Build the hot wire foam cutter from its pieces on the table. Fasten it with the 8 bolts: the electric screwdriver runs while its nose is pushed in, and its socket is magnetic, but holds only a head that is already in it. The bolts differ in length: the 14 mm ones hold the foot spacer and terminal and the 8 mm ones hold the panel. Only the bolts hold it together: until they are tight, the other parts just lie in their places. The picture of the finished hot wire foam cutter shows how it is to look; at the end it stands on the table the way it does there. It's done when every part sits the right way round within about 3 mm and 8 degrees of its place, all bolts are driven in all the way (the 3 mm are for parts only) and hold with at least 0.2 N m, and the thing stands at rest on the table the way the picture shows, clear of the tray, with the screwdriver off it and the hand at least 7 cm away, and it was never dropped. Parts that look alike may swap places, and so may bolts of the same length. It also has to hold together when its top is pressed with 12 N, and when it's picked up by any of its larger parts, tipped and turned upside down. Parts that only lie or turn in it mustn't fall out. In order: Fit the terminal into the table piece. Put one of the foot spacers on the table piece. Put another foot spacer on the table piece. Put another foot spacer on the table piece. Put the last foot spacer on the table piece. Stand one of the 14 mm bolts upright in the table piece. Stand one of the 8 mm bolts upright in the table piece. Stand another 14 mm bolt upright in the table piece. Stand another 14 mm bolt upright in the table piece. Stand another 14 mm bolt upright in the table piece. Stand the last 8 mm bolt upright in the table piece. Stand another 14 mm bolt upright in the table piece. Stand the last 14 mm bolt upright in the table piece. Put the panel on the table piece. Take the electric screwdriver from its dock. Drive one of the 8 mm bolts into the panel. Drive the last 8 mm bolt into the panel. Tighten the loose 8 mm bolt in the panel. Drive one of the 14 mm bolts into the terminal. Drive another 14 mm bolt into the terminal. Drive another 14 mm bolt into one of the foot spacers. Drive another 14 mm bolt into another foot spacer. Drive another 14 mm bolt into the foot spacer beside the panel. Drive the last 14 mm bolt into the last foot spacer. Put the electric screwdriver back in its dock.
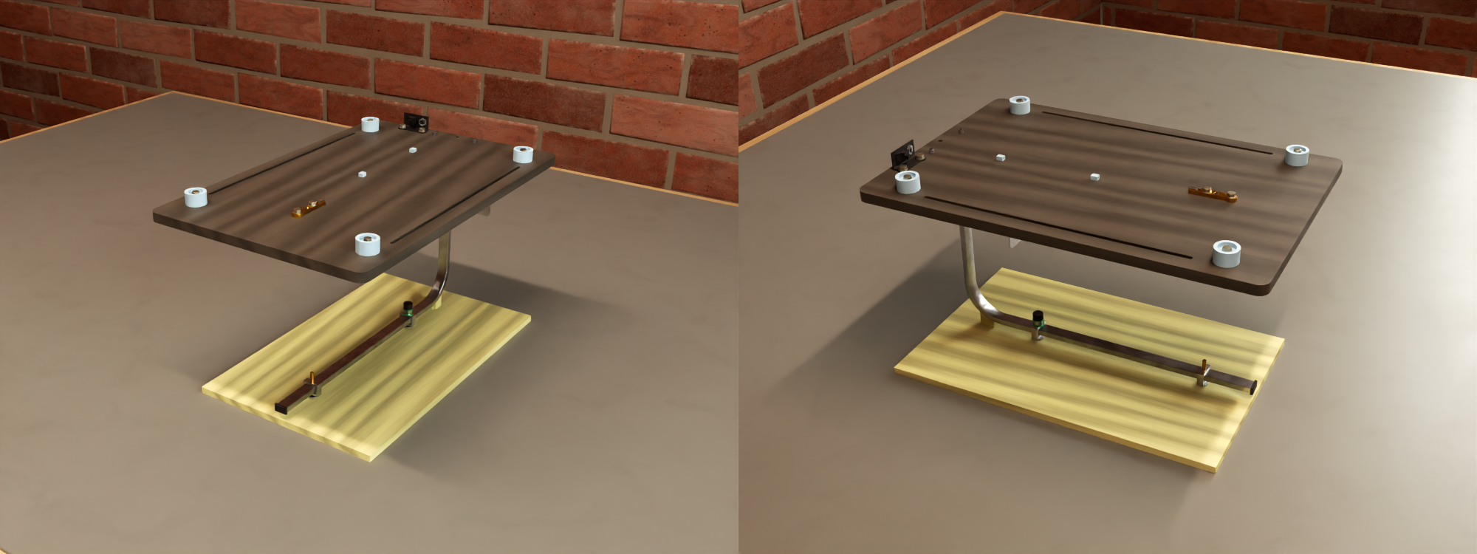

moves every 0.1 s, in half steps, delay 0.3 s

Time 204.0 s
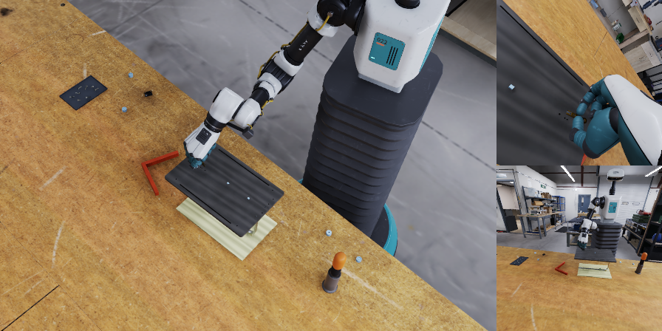C555 R482878519487599509437499422000t518536607i519553608m507544568r490541560l479540555e543860596

hold
Rt500503499
hold
hold
hold
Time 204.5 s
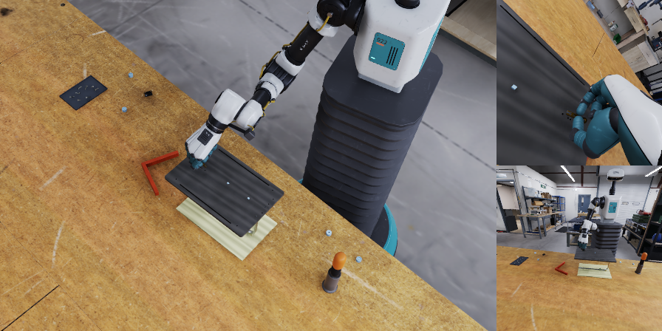C555 R483879519486599507437497423000t518536606i519554608m507544568r490541560l479540555e544861597

hold
hold
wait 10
Rt501503498
hold
hold
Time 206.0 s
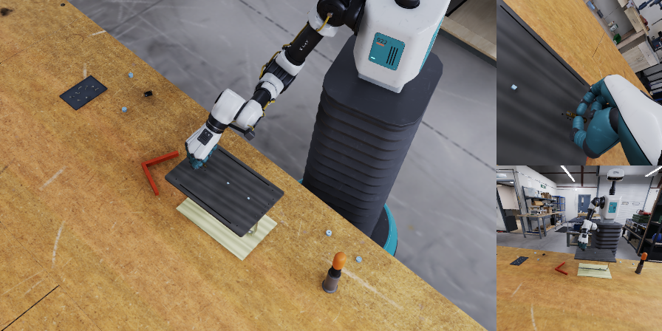C555 R483879519486599507437497423000t518537607i519554608m507544568r490541560l479540555e544861597

hold
hold
hold
hold
hold
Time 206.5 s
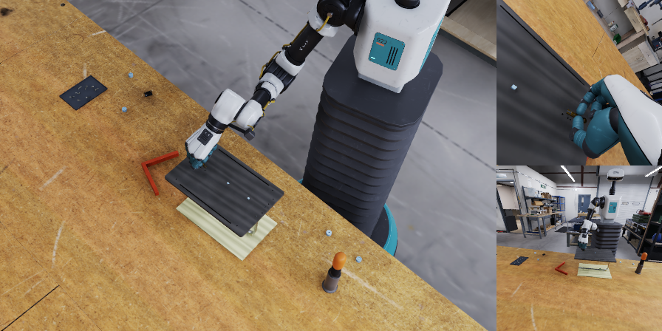C555 R483879519486599507437497423000t518537606i519554608m507544568r490541560l479540555e544861597

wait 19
R504498498
R508502495500502498500t499502499
R511504493500504498500
R511504493502504498500t500503499
R510506495
R504510498
R502512500
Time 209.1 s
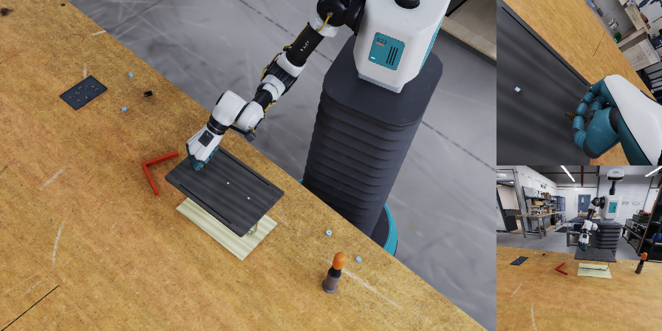C555 R484880518488599507435497424000t518537606i519554608m507544568r490541560l479540555e546861596

R502508500
R502504498
hold
hold
hold
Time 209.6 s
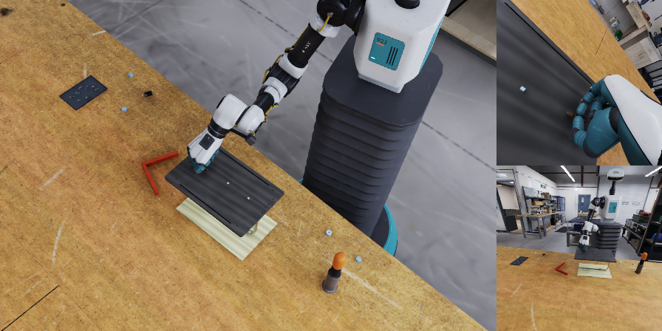C555 R485883518488599508435498424000t518537607i519554608m507544568r490541560l479540555e548862594

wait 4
R502498502
hold
R502498500
R502500500
hold
R502496500
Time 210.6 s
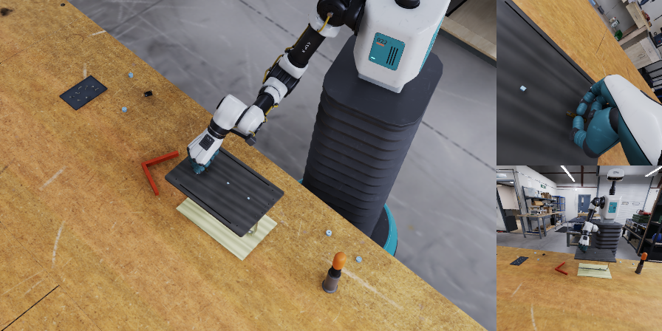C555 R484883518488599508435498424000t518537607i519554608m507544568r490541560l479540555e548862594

hold
hold
hold
hold
hold
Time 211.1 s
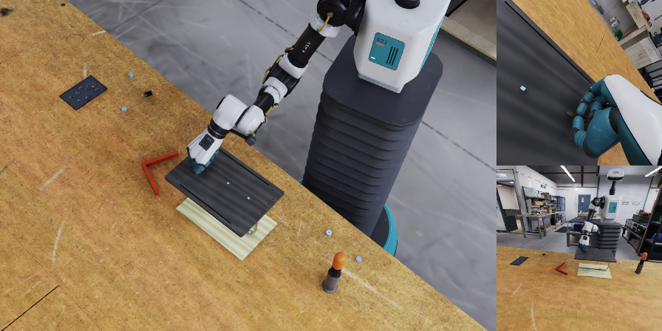C555 R484883518488599508435498424000t518537607i519554608m507544568r490541560l479540555e548862594

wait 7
Rt501503498
hold
Ri500498499
hold
hold
hold
hold
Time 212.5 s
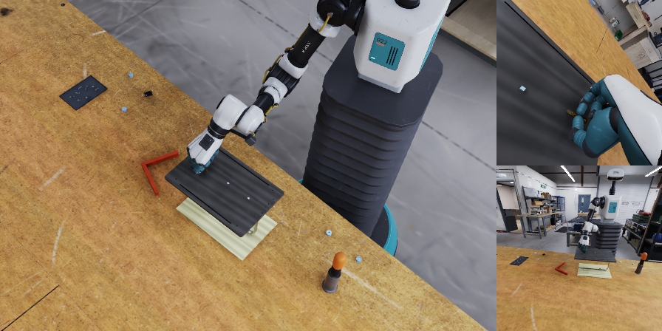C555 R484883518488599508435498424000t518537606i519554608m507544568r490541560l479540555e548862594

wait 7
Rt500502499
hold
hold
hold
hold
hold
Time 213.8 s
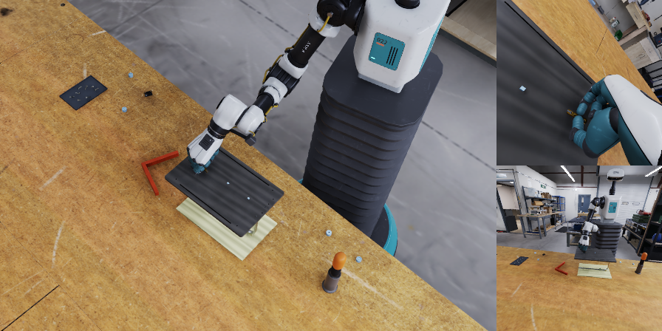C555 R484883518488599508435498424000t518537606i519554608m507544568r490541560l479540555e548862594

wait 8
Ri501497499
hold
hold
hold
hold
hold
hold
